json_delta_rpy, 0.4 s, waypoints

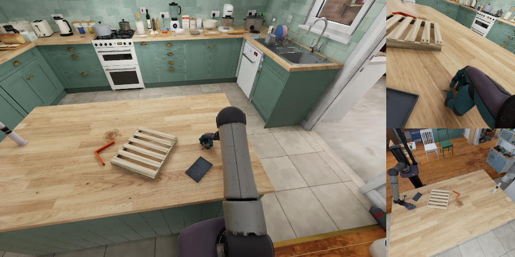R 630 -8 8, -18 32 -93, 83 56 3, 2, tips 18 35 107, 18 59 108, 7 44 74, -10 40 66, -21 39 60. Base. Camera 24 143 807, 70 -9 -71, -13 -99 0

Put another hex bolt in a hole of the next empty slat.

{"arm": {"position": {"x": -2.0, "y": 2.4, "z": -0.4}, "rotation": {"roll": 0.3, "pitch": -0.1, "yaw": 0.0}, "thumb": {"thumb_x": 0.0, "thumb_y": 0.9, "thumb_z": -0.2}, "index": {"index_x": -0.5, "index_y": -0.4, "index_z": -0.2}, "middle": {"middle_x": 0.0, "middle_y": 0.1, "middle_z": 0.2}, "ring": {"ring_x": 0.0, "ring_y": 0.0, "ring_z": -0.1}, "little": {"little_x": 0.2, "little_y": -0.1, "little_z": 0.0}}, "base": {"forward": -0.1, "left": -0.2, "turn_left": 0.0}}
